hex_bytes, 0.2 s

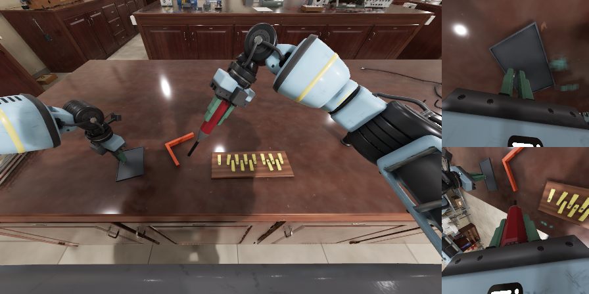R -21 283 347, -55 81 -22, 75 59 31, 33. L -384 473 341, -1 100 0, 93 1 -38, 11. Base. Head 0 50. Camera 506, 0 77 64, 100 0 0

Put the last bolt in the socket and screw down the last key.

800800800800800800FFF8007FF83B800800800E66800800800800800
